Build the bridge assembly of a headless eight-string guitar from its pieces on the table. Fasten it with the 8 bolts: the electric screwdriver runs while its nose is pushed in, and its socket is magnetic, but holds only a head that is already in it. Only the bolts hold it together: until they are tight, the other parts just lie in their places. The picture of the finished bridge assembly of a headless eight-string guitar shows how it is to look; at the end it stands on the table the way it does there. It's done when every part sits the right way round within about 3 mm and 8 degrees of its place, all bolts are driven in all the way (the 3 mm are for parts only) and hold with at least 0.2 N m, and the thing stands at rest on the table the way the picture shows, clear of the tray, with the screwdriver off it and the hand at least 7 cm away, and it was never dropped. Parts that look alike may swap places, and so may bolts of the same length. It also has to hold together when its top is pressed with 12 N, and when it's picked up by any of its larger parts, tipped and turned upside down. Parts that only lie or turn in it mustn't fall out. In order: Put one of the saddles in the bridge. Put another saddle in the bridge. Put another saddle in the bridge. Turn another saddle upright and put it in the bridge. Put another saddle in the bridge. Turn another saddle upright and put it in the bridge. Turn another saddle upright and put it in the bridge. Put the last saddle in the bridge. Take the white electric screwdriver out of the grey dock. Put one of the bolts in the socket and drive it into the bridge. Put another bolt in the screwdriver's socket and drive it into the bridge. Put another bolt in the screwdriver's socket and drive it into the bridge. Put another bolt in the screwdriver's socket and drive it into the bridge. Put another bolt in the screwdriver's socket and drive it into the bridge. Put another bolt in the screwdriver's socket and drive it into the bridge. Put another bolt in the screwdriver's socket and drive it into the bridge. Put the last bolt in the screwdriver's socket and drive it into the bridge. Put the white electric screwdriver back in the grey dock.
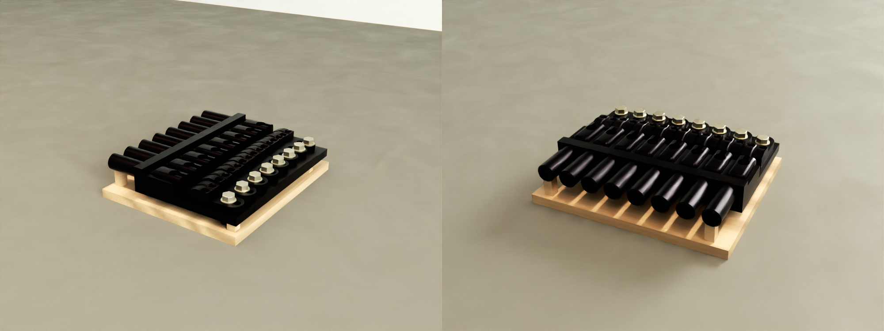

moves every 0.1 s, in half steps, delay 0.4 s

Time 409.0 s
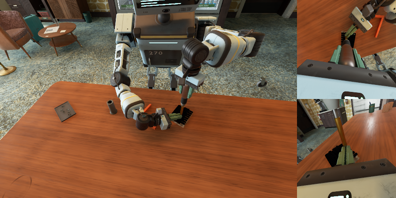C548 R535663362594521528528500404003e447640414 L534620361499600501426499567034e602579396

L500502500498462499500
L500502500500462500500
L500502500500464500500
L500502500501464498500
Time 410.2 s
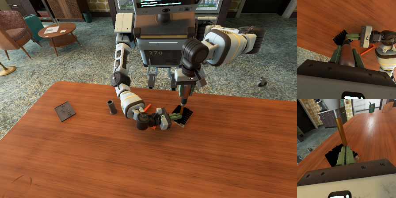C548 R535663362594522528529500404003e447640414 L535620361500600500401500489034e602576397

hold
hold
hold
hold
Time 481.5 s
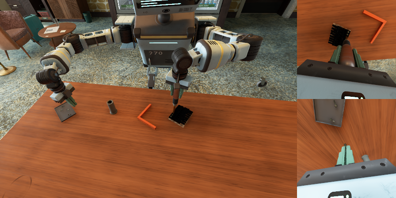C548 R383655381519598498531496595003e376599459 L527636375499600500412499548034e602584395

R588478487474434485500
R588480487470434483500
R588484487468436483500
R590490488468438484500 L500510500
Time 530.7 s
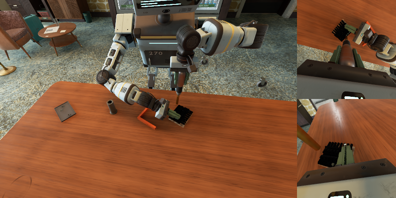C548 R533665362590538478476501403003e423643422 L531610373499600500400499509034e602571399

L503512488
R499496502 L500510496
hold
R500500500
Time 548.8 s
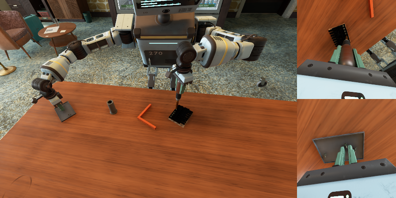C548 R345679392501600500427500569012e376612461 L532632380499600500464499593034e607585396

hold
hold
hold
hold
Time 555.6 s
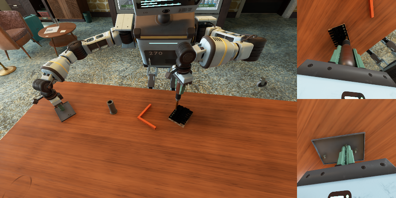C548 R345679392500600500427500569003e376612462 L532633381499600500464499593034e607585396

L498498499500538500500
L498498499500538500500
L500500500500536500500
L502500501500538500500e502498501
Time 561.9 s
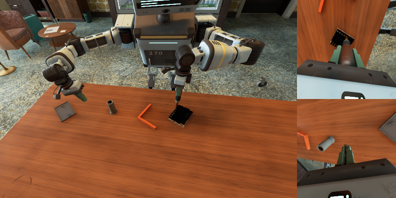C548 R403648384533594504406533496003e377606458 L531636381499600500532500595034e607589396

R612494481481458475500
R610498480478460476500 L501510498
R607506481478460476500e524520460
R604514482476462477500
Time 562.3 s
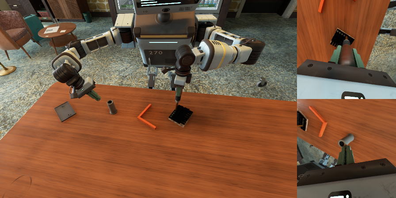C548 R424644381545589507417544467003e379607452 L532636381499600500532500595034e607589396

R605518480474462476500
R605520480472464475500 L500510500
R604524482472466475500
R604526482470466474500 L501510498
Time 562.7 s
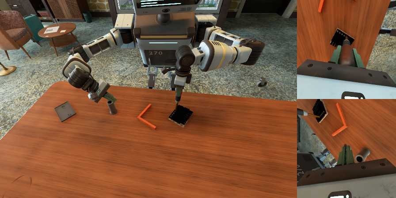C548 R450645377559580509443549434003e386613441 L531637381499600500532500595034e607590396

R604528482470468474500
R603528481467470475500 L501510498
R600528482466470474500
R602528483467472475500
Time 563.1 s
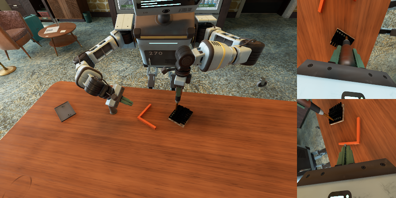C548 R473650373570570511473541413003e395622433 L531637381500600500532500595034e607590396

R604528482467474477500e563540471 L501512498
R603528481470480479500
R602530483477484484500
R602532483483490489500
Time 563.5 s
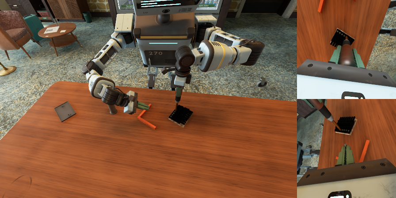C548 R495656370580559513500521402003e407632426 L531637381500600500532500595034e607590396

R602534483490496493500
R589532490
R572528499
R547526503
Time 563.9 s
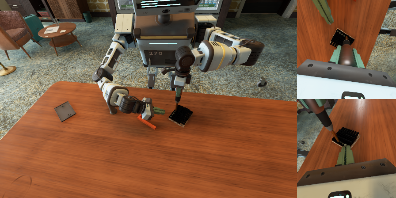C548 R517662366585551513514502401003e423639420 L531637381500600500532500595034e607590396

R528526502
R513522500
R506516501
R503510499
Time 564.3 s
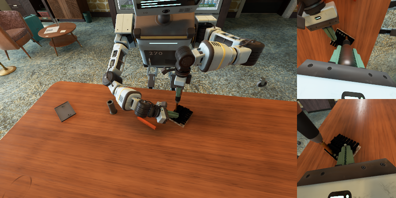C548 R533668365586549513515500401003e435642417 L531637381499600500532500595034e607590395

hold
hold
hold
hold
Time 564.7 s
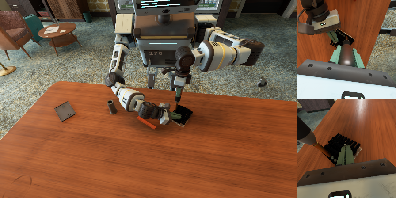C548 R535671366586549513515500401003e437644417 L531637381500600500532500595034e607590395

hold
hold
hold
hold
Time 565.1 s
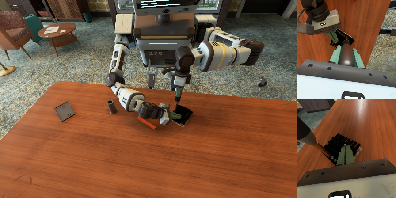C548 R535671366586549513515500401003e437644417 L531637381500600500532500595034e607590395

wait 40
L501506498
L501500498
L501488498
R500506500499500502500 L501468498
R500500500 L502440496e497464505
R500492500500502500500 L503414495
R501480498499514493500 L508412484
R504472497497532479500 L514422462
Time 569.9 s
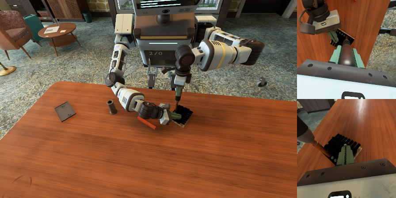C548 R535671366586549513515500401003e437644417 L532634380500600500532500595034e607589396

R504474500497546470500 L518452449
R502476501497548465500 L519484447
R502476501498540468500 L517502455
R501482503498528477500 L511510468
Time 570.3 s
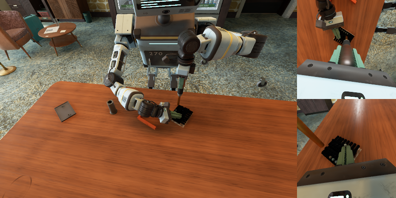C548 R535668365590544502503498400003e433646420 L533617376500600500533500595034e606580397

R501488503500514487500 L507512481
R499496502500506496500e496498505 L502512492
R500498500 L501508498
hold
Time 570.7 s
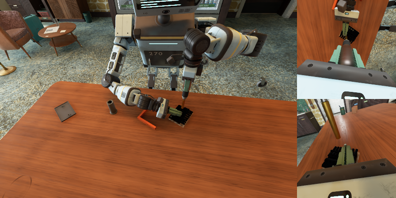C548 R536663366594523474474499403003e426655430 L537616367500600500532500595034e605581397

hold
hold
hold
hold
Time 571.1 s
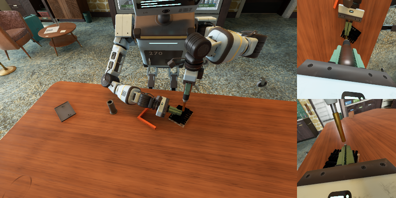C548 R536662366594521472471500404003e425654430 L537618366500600500533500595034e606581397

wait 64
L497500501
L493502501
L490502502
L493502501
L496502500
L498502499
L500502500
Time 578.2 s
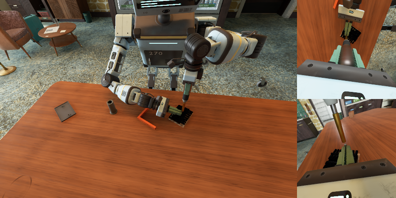C548 R536662366594522472471500404003e425654430 L536618366500600500533500595034e605582396

L500502500
L500502500
L500500500500502500500
L500500500500512500500
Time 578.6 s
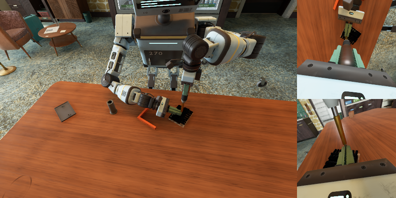C548 R536662366594522472471500404003e425654430 L535619366500600500532500595034e604582396

R500498500 L500500500500526500500
L500500500500536500500
L500500500500538500500
L500500500500538500500
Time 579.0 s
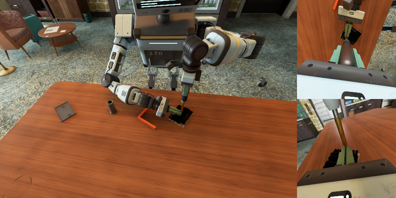C548 R536663366594522472471500404003e425654430 L535620366500600500534500594034e605583396

L500500500500538500500e500498500
L500500500500536500500
L499500502500536500500
L499502502500538500500
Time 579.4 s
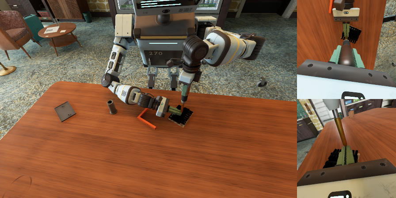C548 R536663366593522472471500404003e425654430 L535620366500600500554500584034e604583396

L500500500500538500500
R500498500499500497500 L500502500500536500500e503494504
Re498504499 L500500500500536500500e504482506
L500496500500536500500
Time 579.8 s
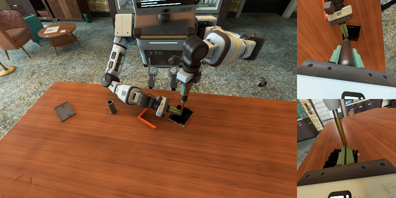C548 R536663366593522472471500404003e425654430 L535620366500600500577500563034e604584396

L500492500500538500500
L502504501500538500500
L500498500500536500500
L500496500500524500500
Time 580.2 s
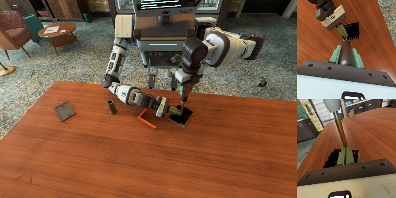C548 R536662366594521472471500404002e425654430 L535620366500600500592500540034e605582396

hold
hold
hold
hold
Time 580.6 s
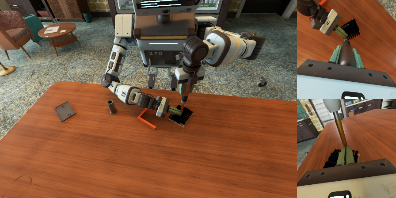C548 R536662366594521472471500404003e425654430 L536620366500600500599500514034e604583396

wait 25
R502502501502500501514
R502502501502500501508
R500500500
hold
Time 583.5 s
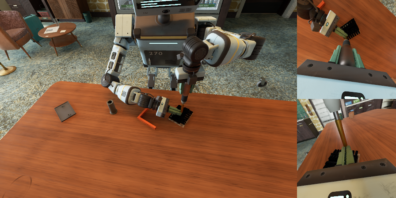C548 R536662366594521472471500404003e425654430 L536620366500600500599500512034e604583396

R495498502
R487496505
R469492509
R444486515502500501500
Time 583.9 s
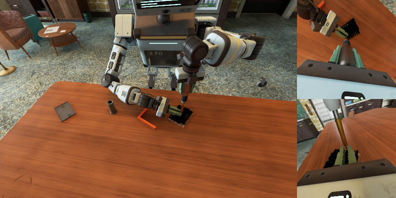C548 R536663366594521472471500404011e425654430 L536620366500600500599500512034e604583396

R421482522507500503504 L498498504
R405478523515502505500 L497498514e505492503
R398478522524506505500e419460534 L497500530
R397478519532508507497 L497504552e515496505
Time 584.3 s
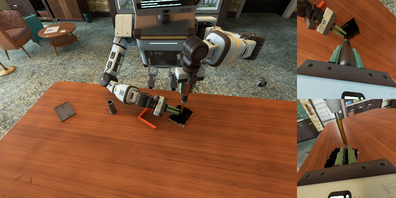C548 R529661368594522472471501404011e419653433 L536620366500600500599500512034e604583396

R397482519539510510500e423446530 L496516567
R396468517541514511500 L494518564e515500505
R397480521545516513500 L496536554
R393466515542518514500 L496526531
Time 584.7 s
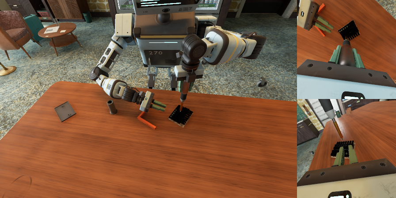C548 R508657372591531473467516407012e402644440 L535622372500600501599500513034e606583396

R396478518545520513500 L499532515
R397474519542522514500 L501522503
R397474519540522515500 L502514501
R396474518540524515500 L500510500
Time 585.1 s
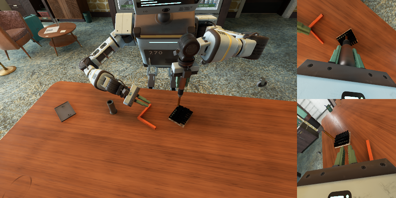C548 R485651376584547474454539420012e388630448 L534627383500600500599500512034e609585397

R396478518538526514500 L500506500
R393482519538528514500
R391486518537528516500
R391492518534530517500
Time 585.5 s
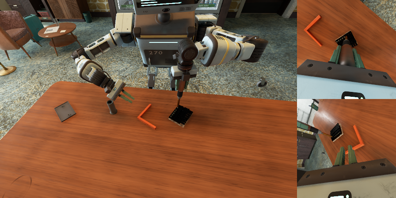C548 R463646380574563477437554444012e380618456 L534631384500600500599500512034e609587397

R389498517532532517500
R391504518532532517500
R391512518532534517500
R390518516529536518500
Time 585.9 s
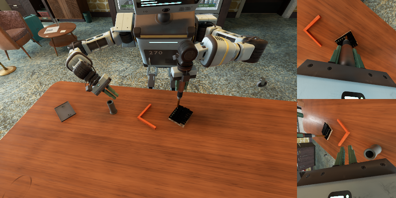C548 R440643384562576481422557475012e375611464 L534632384500600500599500512034e610587397

R389522517526536519500
R390526520524538518500
R392530521524538520500
R393532519523538522500
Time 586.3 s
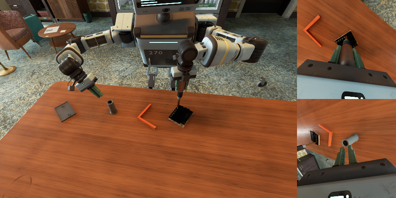C548 R416645387547587486413549508012e373607470 L534632384500600500599500512034e610587397

R393534519521540521500
R393532519516540521500
R393532519516540521500
R393530519514540522500
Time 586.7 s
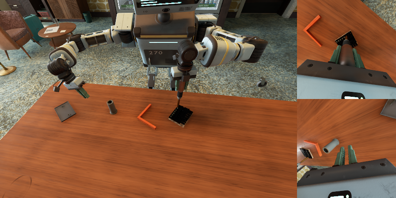C548 R393651391531595491414532540012e373605473 L534632384500600500599500512034e610587397

R395532520512538521500
R397536519508532520500
R403544517507526517500
R418554514503518512500
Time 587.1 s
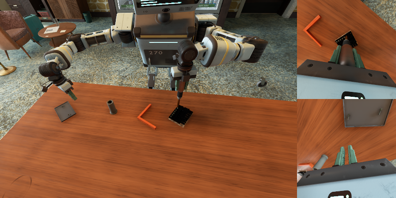C548 R370658395514599496427513568012e373606474 L534632384500600500599500512034e610587397

R438558508501510507500
R464552505
R484544501
R496532500e500502496
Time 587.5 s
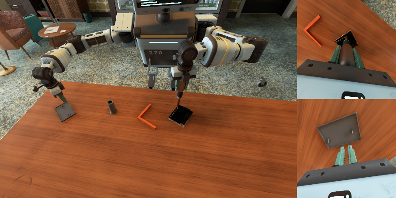C548 R349667399502600499442502581012e373608472 L534632384500600500599500512034e610587397

R500522500
R500512500
R500510500
R500508500
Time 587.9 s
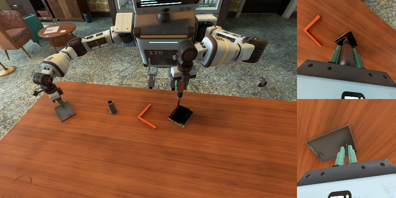C548 R344677400501600500443501582012e374610470 L534632384500600500599500512034e609588397

R501506498
hold
hold
hold
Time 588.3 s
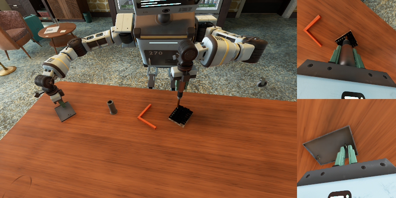C548 R344679400501600500443501582012e374611470 L534632384500600500599500512034e609588397

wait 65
R499500502500500500488
L497500501
R500500500 L497502501
L497504501
L500502500
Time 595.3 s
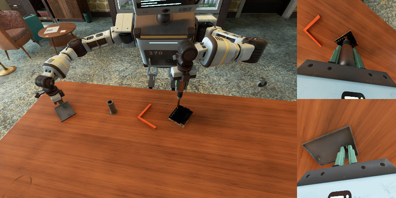C548 R344679400501600499443501582008e374611470 L534632384500600500599500512034e609588397

hold
L500500500500494500500
L500500500500480500500
L500498500500466500500e501490503
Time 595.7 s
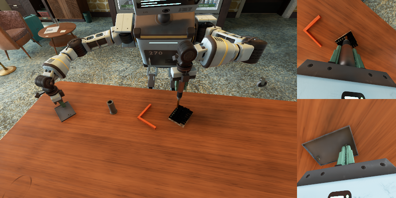C548 R344679400501600500443501582003e374611470 L534633384500600500599500512034e609588397

L500498500500462500500
L497498501500464500500
L498498499500464500500
L501498498500462500500
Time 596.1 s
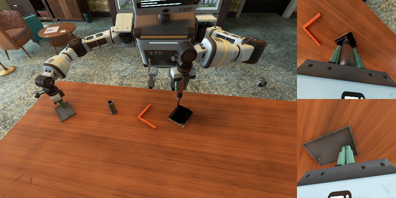C548 R344679400501600500443501582003e374611470 L534633384500600500597500526034e609588397

L502498501500462500500
L502498501500462500500
L499500502500464500500
L499500502500470500500e501490503
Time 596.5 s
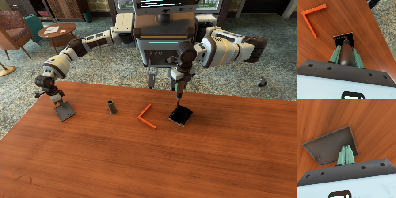C548 R344679400501600499443501582003e374611470 L533633383500600500586500551034e609587397

Re500498500
hold
hold
L500502500500500500500
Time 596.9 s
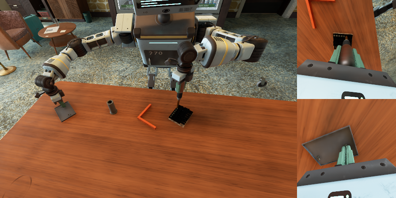C548 R344679400501600499443501582003e374611470 L534634384500600500569500572034e609586397

hold
hold
hold
hold
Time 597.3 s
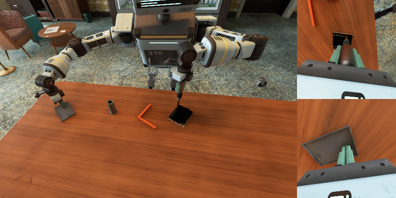C548 R344679400501600500443501582003e374611470 L534634384500600500568500573034e609585397

hold
hold
hold
hold
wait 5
